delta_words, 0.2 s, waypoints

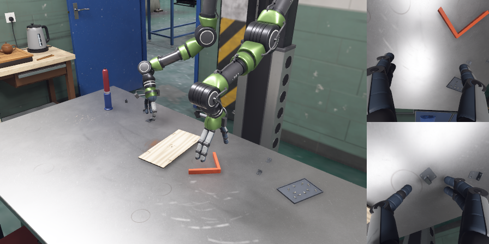R -155 798 1624, 0 100 0, -37 0 93, 65, tips 0 -42 146, 12 40 147, -12 40 147. L 118 641 1039, 0 100 0, 67 0 75, 126, tips 0 75 145, 12 -74 147, -12 -74 147. Base. Camera 836, 1 46 89, 100 -2 0

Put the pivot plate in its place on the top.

R right 1 down 2 near 1 tipaway 0 close 21t500512500i500488500m500488500 L right 0
